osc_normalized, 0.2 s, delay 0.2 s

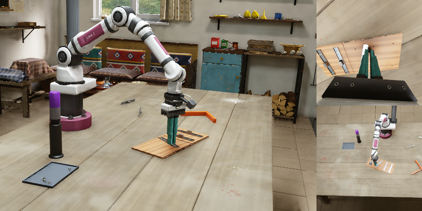R 458 -102 791, 0 1 -100, -57 -82 -1, 5. Camera 752 -1339 1242, -26 93 -25, 96 28 4

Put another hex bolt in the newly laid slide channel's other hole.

[0.012, 0.016, 0.006, 0.000, 0.000, 0.000, 1.00]
